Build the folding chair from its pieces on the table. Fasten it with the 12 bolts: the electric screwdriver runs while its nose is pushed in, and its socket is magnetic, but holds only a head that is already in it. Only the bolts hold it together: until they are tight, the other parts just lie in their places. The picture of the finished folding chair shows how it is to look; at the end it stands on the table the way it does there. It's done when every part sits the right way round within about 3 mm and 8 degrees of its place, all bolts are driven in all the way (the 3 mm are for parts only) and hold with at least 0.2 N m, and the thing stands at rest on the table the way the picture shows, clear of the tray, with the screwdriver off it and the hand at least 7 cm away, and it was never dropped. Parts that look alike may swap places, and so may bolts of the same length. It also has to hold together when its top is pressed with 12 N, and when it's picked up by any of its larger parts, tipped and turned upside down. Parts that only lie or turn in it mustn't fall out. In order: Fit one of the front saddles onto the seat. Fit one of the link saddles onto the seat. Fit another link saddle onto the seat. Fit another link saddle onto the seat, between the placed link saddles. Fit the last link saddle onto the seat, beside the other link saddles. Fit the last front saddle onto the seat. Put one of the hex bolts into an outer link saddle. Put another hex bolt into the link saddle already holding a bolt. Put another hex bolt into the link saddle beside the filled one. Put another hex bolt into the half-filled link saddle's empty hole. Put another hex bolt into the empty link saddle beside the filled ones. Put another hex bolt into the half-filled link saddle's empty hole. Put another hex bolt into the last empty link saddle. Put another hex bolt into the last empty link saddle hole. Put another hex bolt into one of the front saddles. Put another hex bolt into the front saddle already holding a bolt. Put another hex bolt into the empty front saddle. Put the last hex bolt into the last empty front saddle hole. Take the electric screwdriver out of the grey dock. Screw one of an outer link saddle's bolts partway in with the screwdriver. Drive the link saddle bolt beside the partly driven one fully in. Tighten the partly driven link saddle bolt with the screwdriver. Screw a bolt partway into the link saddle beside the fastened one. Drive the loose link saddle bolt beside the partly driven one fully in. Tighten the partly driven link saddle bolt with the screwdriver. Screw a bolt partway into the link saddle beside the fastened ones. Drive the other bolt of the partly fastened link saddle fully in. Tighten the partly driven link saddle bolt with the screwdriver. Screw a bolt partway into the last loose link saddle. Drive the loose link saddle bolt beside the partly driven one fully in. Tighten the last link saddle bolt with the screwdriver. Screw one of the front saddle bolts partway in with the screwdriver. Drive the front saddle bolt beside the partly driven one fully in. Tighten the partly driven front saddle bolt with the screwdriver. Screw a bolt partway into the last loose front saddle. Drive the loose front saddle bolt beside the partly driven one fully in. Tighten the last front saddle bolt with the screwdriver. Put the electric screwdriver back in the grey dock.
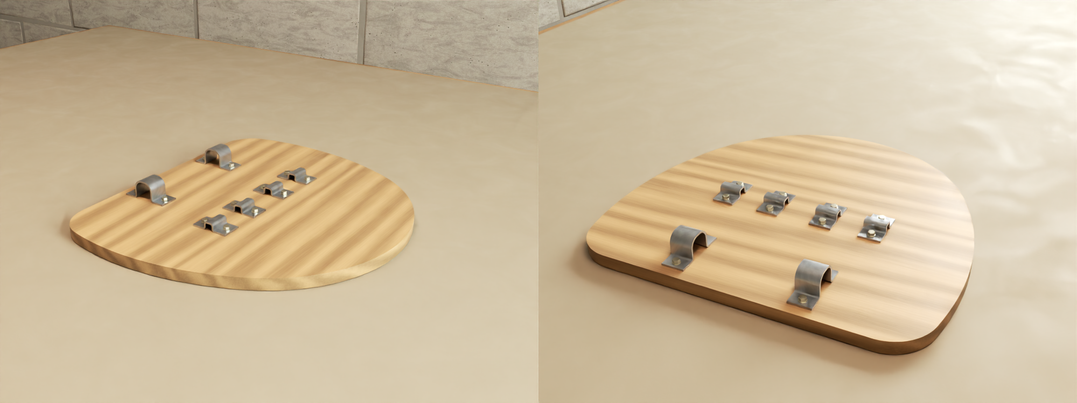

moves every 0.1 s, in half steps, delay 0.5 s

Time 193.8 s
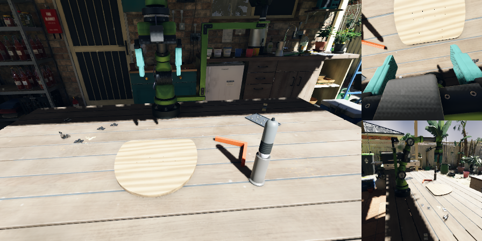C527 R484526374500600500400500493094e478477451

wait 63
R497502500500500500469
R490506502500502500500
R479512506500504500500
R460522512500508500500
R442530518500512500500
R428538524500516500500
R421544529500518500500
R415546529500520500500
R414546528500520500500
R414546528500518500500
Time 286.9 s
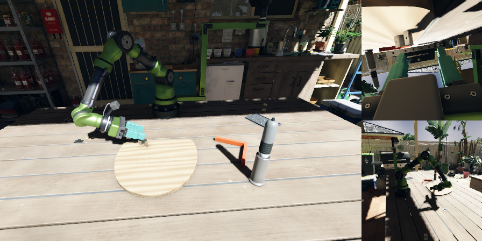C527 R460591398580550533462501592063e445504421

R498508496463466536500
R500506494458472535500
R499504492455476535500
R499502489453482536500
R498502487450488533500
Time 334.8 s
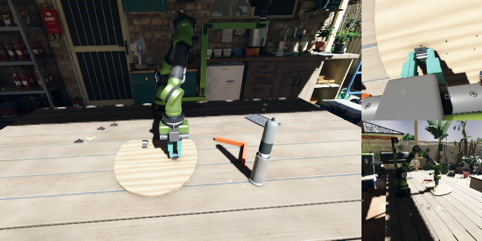C527 R492598369501600500400501497020e503493430

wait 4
R500502500
R500504500
R500506500
R500508500500500503500
R500508500
R500508500
R500508500
R500506500
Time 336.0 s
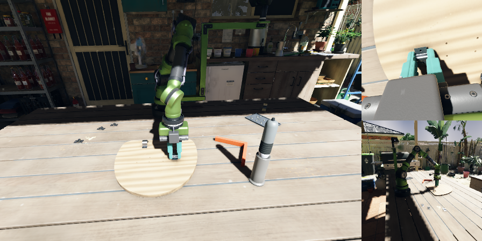C527 R492599369500600500400500497020e503494429

R500500500
hold
hold
hold
hold
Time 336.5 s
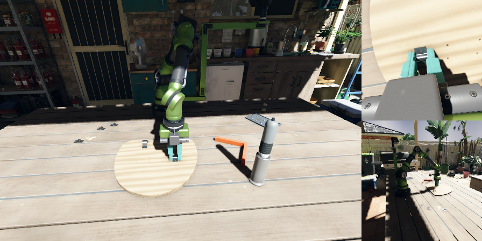C527 R492601369499600500400499497020e504495429

hold
hold
hold
hold
hold
hold
hold
hold
R500500500500500500515
R500500500500500500510
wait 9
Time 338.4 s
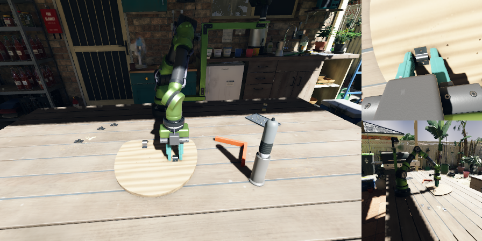C527 R492601369499600500400499497030e504495429

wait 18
R500498500
R500494500
R498486499
R498476499
R495470503500502500500
R485472514500508500500
R469476529500518500522
R451486547500530500500
R436494558500540500500
R422500564500544500500
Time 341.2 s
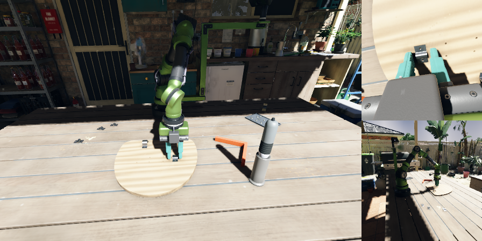C527 R492596369499600500400499497030e503492431

R413500565500546500500
R410500562501548498500
R407500557501550498500
R403500550500550500500e477496499
R402500547502548501500
